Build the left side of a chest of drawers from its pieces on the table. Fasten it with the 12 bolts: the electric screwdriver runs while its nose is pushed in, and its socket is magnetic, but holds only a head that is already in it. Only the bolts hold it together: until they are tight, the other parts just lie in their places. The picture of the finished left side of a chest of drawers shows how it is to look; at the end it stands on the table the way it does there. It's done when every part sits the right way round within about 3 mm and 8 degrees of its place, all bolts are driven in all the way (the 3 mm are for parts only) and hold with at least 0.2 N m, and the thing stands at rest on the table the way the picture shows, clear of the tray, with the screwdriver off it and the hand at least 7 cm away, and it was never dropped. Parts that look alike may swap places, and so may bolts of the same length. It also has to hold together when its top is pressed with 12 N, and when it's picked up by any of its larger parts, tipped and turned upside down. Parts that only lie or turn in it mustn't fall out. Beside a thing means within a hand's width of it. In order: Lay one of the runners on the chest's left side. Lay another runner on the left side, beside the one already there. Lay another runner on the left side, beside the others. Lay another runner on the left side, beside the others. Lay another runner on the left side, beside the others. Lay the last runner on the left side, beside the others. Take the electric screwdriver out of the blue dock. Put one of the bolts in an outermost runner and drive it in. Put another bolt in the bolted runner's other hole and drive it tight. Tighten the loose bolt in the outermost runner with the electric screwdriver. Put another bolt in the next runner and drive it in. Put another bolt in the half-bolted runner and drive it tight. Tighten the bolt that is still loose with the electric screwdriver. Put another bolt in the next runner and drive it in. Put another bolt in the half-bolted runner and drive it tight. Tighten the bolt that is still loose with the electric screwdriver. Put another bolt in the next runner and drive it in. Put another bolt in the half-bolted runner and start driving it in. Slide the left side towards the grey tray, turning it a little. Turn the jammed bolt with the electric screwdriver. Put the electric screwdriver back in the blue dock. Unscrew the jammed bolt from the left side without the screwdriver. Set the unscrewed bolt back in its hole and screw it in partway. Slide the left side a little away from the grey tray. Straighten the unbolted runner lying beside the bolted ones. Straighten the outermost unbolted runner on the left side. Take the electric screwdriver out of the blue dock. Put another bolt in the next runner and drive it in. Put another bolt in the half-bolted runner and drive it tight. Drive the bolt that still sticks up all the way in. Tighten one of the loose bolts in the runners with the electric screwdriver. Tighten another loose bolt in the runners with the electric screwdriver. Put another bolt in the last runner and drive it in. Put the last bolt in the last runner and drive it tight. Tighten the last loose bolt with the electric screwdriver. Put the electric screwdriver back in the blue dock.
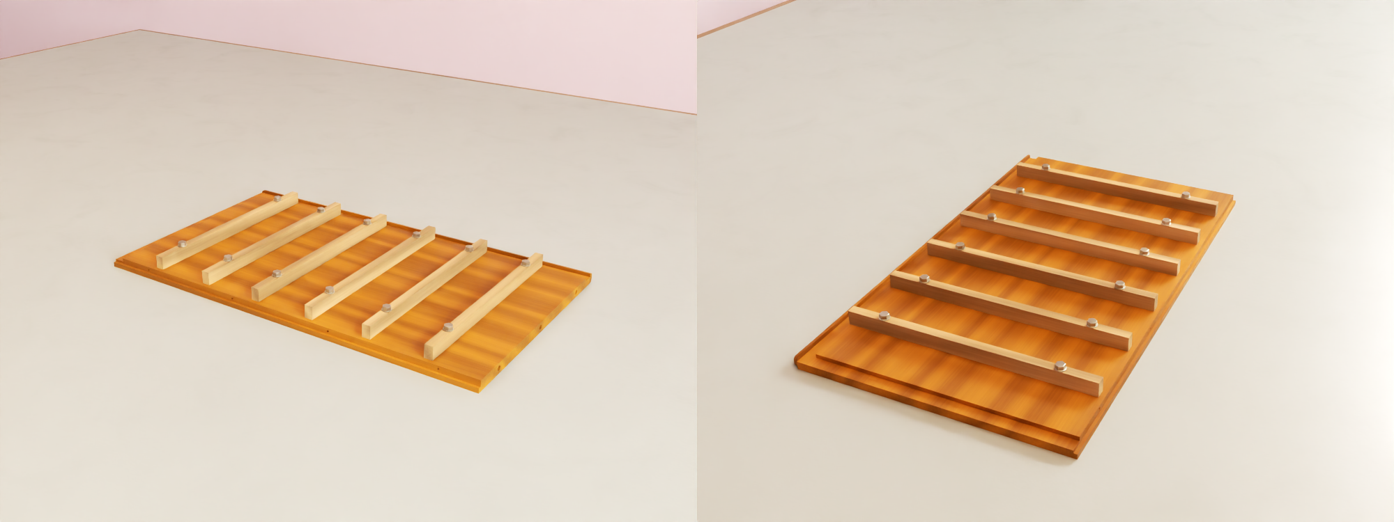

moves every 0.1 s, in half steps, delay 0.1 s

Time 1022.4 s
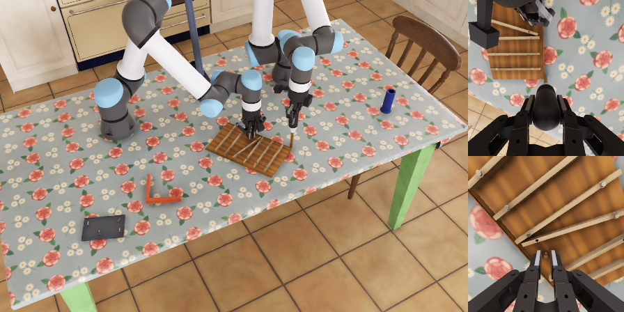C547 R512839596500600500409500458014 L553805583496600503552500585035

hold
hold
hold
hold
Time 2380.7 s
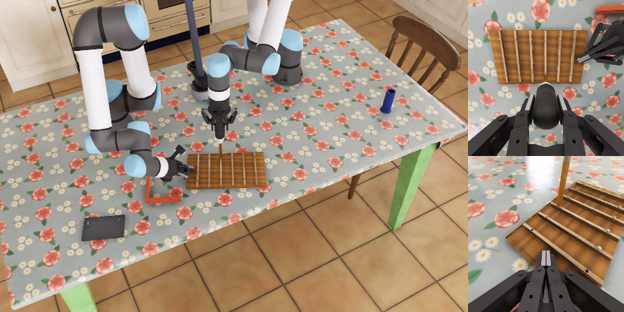C547 R451841550558564550566500425000 L482802566498600497400498498036

L500510500
hold
hold
L500512500
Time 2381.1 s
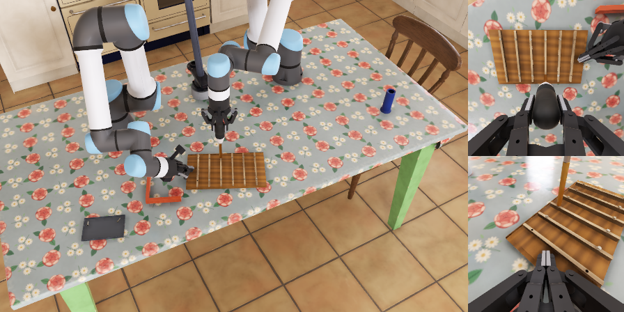C547 R451841550558564551566500425000 L482802566498600497400498498036

hold
hold
hold
hold
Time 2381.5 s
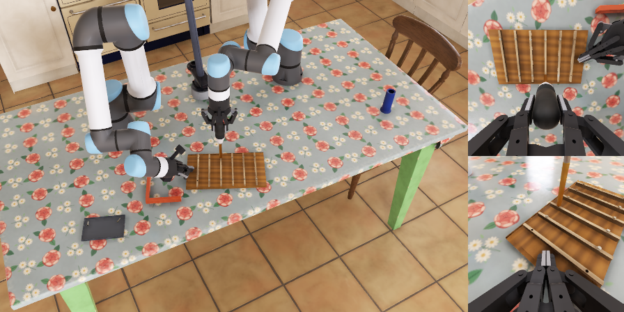C547 R451841550558564550566500425000 L482802566498600497400498498036

hold
hold
hold
hold
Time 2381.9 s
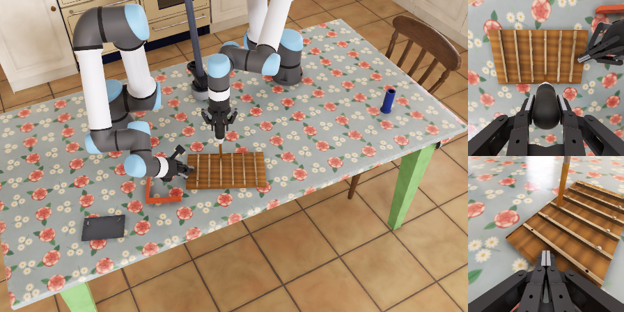C547 R451841550558564550566500425000 L482802566498600497400498498036

hold
hold
L500510500
hold
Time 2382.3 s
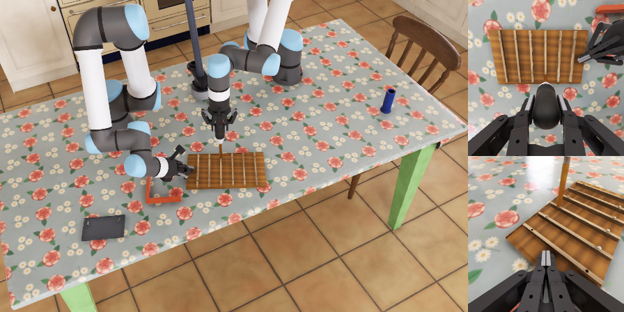C547 R451841550558564550566500425000 L482802566498600497400498498036

L499512502
hold
L500510500
hold
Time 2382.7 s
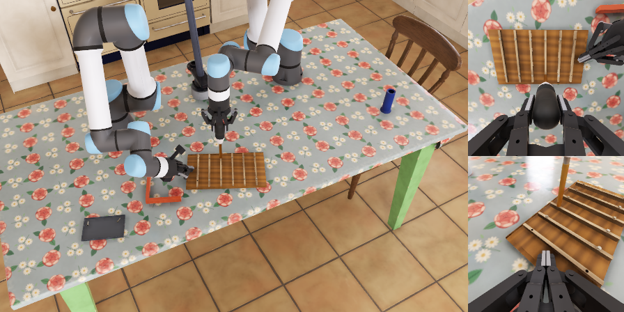C547 R451841550558564550566500425000 L481802566498600497400498498036

hold
L499510502
hold
L500512500
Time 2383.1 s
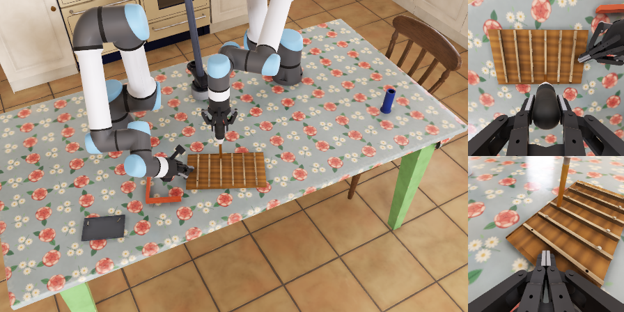C547 R451841550558564550566500425000 L481802566498600497400498498036

hold
L500510500
hold
hold
